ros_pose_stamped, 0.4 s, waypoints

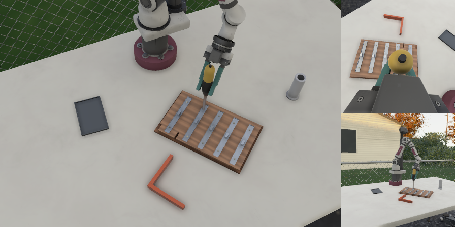R 334 37 146, 36 -51 -78, -81 -58 1, 32. Camera 942 -367 1071, -51 23 -83, 42 91 0
pose: {position: {x: 0.3343, y: 0.0369, z: 0.1459}, orientation: {x: 0.840, y: -0.430, z: 0.292, w: 0.156}}
gripper: {position: 0.0325}

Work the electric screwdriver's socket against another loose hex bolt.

pose: {position: {x: 0.3360, y: 0.0385, z: 0.1411}, orientation: {x: 0.841, y: -0.432, z: 0.291, w: 0.147}}
gripper: {position: 0.0000}
